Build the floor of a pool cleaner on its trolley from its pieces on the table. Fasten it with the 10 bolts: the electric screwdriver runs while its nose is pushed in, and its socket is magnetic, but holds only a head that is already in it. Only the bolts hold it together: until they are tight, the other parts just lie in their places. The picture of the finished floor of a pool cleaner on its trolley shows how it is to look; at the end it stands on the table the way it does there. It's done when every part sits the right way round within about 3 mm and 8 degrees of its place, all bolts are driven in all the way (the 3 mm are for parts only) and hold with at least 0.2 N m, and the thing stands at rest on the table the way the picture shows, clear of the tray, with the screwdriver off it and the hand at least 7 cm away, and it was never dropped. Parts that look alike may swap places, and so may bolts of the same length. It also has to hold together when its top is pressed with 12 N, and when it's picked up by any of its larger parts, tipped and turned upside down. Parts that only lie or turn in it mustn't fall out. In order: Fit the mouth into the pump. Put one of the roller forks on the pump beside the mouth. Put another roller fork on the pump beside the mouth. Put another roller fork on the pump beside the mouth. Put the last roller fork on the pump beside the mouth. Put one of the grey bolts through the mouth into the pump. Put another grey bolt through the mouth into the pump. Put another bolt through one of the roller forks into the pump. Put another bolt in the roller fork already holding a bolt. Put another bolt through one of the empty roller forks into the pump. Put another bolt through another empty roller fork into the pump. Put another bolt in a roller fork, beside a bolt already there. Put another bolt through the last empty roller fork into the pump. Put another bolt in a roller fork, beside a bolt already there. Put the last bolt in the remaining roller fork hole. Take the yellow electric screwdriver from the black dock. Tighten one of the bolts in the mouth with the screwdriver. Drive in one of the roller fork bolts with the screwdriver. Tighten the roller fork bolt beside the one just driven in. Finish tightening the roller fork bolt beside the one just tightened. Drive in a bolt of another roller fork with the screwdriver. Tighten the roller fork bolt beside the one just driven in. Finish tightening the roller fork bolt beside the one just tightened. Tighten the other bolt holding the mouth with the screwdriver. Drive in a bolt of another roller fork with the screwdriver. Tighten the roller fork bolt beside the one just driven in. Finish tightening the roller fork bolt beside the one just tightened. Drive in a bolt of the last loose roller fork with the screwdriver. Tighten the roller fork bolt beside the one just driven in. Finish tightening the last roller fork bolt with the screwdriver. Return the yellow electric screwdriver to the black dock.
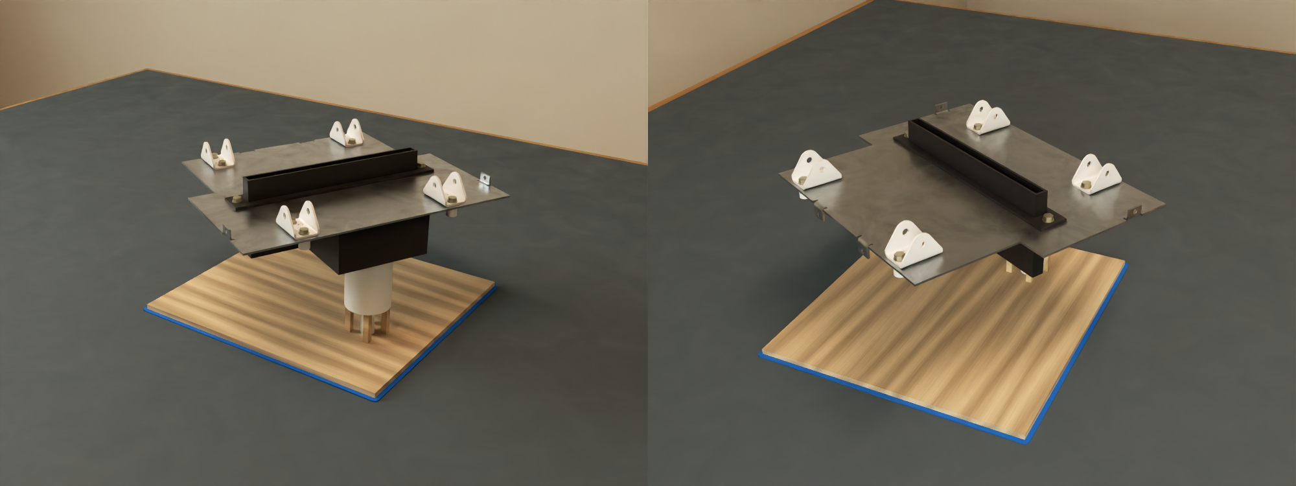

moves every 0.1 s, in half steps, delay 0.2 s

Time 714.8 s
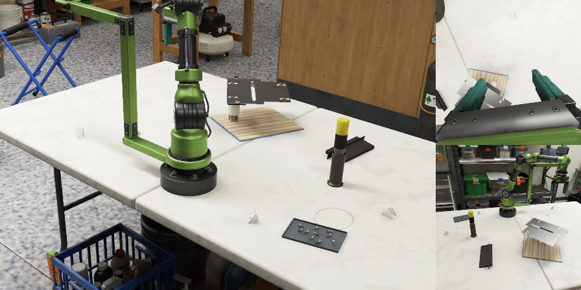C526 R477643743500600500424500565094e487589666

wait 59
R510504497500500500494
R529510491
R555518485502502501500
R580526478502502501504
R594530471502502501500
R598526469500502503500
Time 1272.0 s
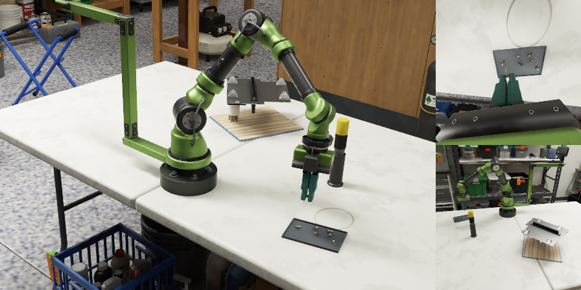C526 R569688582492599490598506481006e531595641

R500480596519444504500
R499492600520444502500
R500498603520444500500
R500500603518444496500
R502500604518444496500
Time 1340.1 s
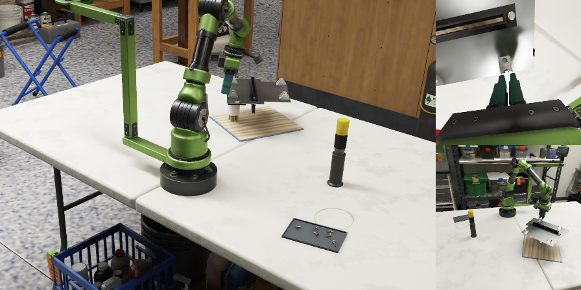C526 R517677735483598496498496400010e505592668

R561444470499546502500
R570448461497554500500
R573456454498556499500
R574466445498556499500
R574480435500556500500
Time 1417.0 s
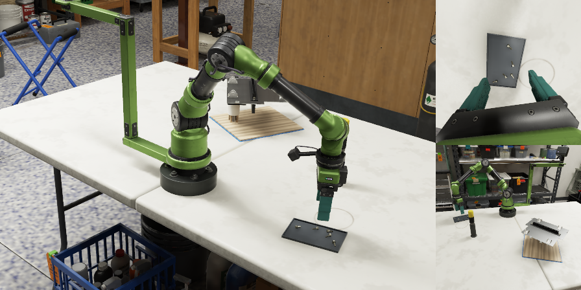C526 R578696571490599503514499599080e517606589

R495516494501504516500e512540469
R498514499501500506500
Re497510490
hold
hold
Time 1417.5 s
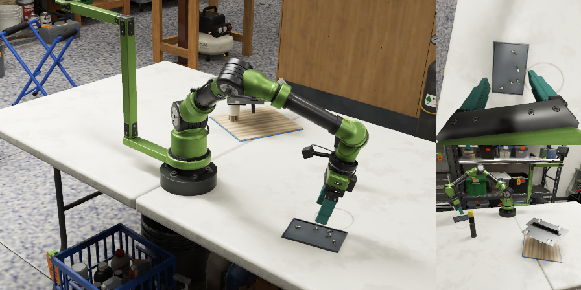C526 R578698569477597504518500598080e520615581

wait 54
R500500500500500500460
R502504504498496489460e477498491
R504508508496492475460e450496481
R508512513494488461460
R512514518493486451460
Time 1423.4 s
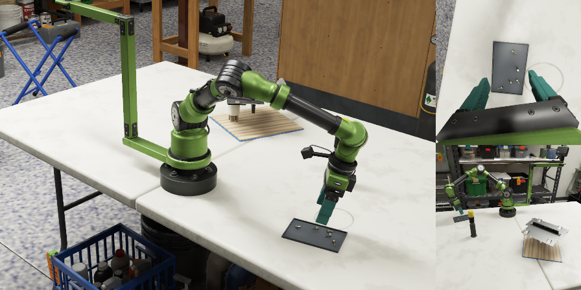C526 R578699570485599502515500599061e514615579

R512516521494486447466e410498482
R512518518495484445500
R510526514497488456500
R507534510499492470500
R505530506500496486500
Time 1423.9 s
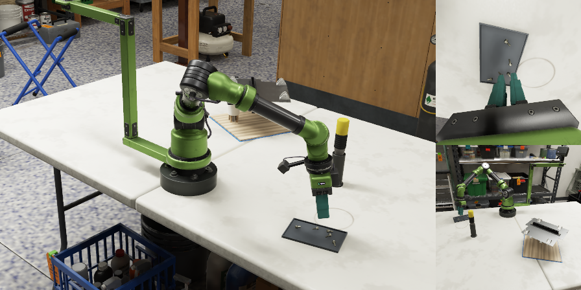C526 R581704575530595499502501600013e494615574

R500522503501498496500
R499512502
hold
hold
hold
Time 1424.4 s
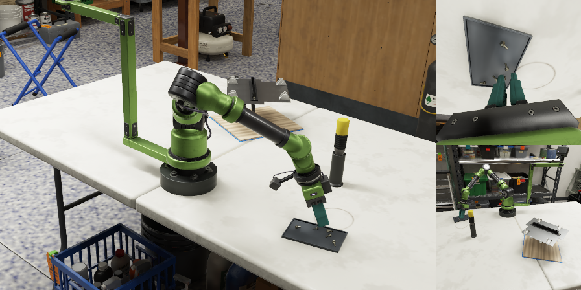C526 R581709576536593500500500600013e493618572

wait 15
R500504500
R500512500499502502500
R500516500498504503500
R500514500
R500508500
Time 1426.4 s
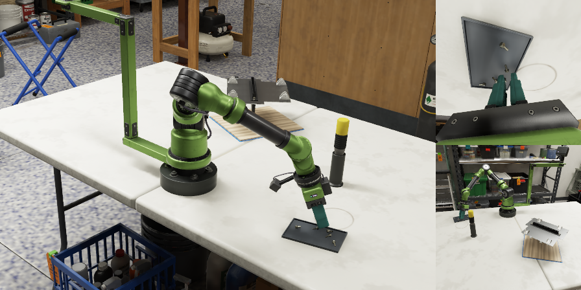C526 R581711576535594498502501600013e494618572

hold
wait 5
R500502500
R500502500500498500500
R499502502499496502500
R499500502499496502500
